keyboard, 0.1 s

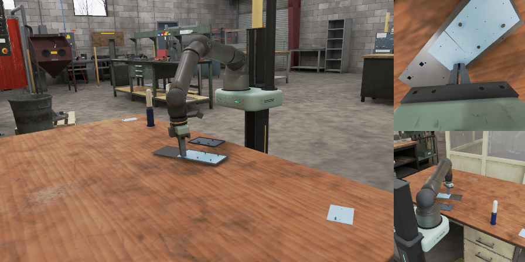R -70 425 1248, 8 100 3, 33 0 -94, 5. Base. Camera 1209, -1 26 97, 100 3 0

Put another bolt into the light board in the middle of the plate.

> w1 e6 x1
